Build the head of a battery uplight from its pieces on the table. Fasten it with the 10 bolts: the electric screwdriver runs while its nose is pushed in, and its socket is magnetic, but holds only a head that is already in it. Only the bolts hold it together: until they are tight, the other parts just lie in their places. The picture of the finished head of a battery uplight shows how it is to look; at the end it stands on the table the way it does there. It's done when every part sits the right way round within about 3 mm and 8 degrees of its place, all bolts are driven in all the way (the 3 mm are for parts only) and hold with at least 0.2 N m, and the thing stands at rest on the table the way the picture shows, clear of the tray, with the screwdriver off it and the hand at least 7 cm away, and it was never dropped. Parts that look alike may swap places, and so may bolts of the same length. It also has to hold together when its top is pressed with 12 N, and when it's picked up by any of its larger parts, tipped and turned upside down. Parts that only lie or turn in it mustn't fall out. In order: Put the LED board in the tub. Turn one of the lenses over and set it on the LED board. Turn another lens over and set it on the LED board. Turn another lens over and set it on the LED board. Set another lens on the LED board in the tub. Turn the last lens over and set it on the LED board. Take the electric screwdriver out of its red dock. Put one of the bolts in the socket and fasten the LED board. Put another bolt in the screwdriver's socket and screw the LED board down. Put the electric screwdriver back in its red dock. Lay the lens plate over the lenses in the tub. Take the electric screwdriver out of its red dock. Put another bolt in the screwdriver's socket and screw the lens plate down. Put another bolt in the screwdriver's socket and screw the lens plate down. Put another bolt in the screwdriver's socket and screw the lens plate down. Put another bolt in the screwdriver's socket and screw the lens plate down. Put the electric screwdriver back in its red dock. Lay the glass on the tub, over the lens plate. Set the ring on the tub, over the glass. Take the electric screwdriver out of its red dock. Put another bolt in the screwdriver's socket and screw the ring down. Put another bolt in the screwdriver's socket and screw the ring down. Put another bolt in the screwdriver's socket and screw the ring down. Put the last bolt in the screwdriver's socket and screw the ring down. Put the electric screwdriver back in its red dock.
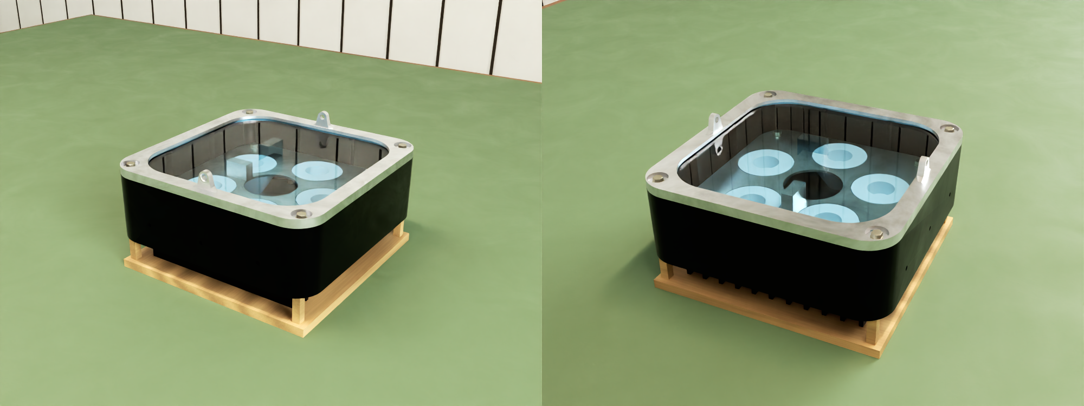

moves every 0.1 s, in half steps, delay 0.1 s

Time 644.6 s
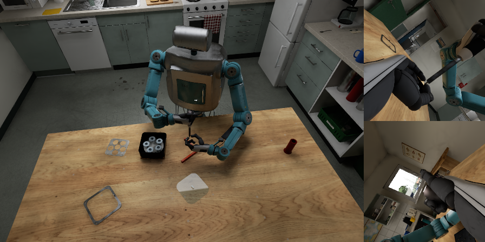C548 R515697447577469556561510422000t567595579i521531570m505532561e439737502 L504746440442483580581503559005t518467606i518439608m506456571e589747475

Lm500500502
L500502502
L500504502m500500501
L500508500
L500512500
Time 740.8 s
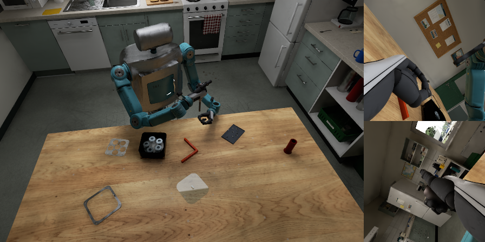C548 R522681488511470595599508491000t567595579i521530569m505531560e432732460 L519749473410479461460503591000t518458606i519446608m507455563e519762577

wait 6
Lt502485491
hold
hold
Li504517486
hold
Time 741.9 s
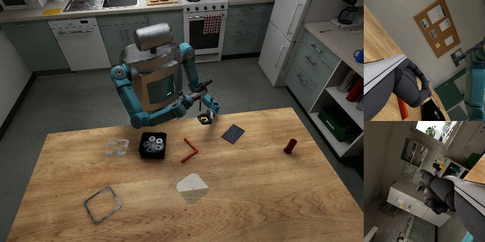C548 R522681488511470595599508490000t567595579i521530569m505531560e432732460 L519749473410479461460504592000t518458606i519446608m507455563e519762577

hold
hold
hold
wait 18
R498502500500494502500
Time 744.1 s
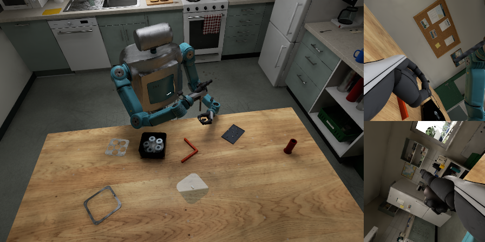C548 R522681488511470595599507490000t567595579i521530569m505531560e432732460 L519749473410479461460503592000t518458606i519446608m507455563e519762577

R494508499500486502500
R491518496500472500500
R486526497500460500500
R483530496500456500500e535466499
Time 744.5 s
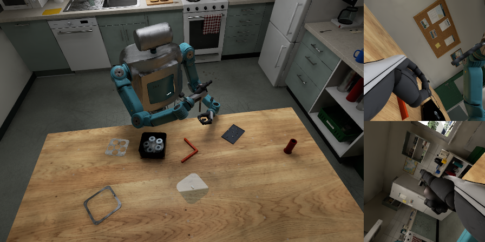C548 R520683488501470595600508502000t566595579i521530569m505531560e434730461 L519749473410479461460504592000t518458606i519446608m507455563e519762577

R481532495500454500500e535454492
R482532497498462500500e531458493
R488530499498472500500e522468495
R494528500498484500500
